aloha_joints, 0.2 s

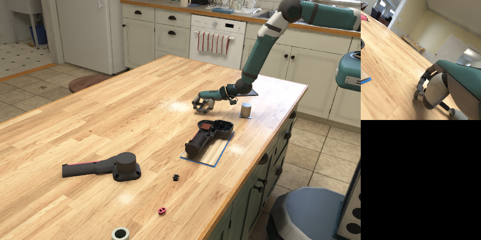R joints -23 74 90 -45 8, 662 280 10, 35 25 -90, 88 25 41, 0, tips 18 39 106, 20 52 108, 7 44 63. Torso joints 698. Base. Camera 85 1429 653, 44 -76 -47, -85 -52 4
[-0.406, 1.291, 1.564, -0.793, 0.147, 0.00, 0.018, 0.039, 0.106, 0.020, 0.052, 0.108, 0.007, 0.044, 0.063, 0.698, 0.000, 0.000, 0.000]

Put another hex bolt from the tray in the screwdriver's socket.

[-0.398, 1.291, 1.568, -0.802, 0.148, 0.00, 0.019, 0.043, 0.105, 0.020, 0.047, 0.104, 0.007, 0.045, 0.063, 0.698, 0.000, 0.000, 0.000]
